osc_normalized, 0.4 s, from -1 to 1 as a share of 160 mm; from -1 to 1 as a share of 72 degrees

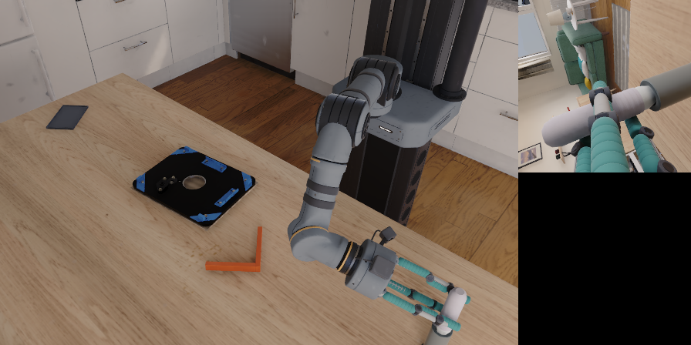R 520 475 907, -33 90 -27, 55 -4 -83, 45. Base. Camera 1122 546 1651, -56 -52 -64, -68 73 0

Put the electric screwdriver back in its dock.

[-0.001, 0.004, -0.043, 0.000, 0.000, 0.000, 0.53, 0.000, 0.000, 0.000]
